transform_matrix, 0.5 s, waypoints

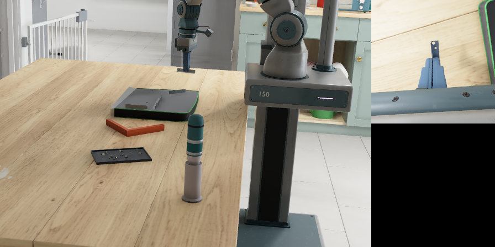R -159 -357 92, -1 0 -100, 98 -20 -1, 0. Base. Camera 2161 -149 581, -95 -8 -29, -10 99 4
matrix: 0.204 0.979 -0.008 -0.159 0.979 -0.204 0.002 -0.357 0.000 -0.008 -1.000 0.092; gripper: 0.000
base: 0.000 0.000 0.000

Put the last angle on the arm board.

matrix: 0.071 0.998 -0.001 -0.058 0.998 -0.071 -0.001 -0.413 -0.001 -0.001 -1.000 0.083
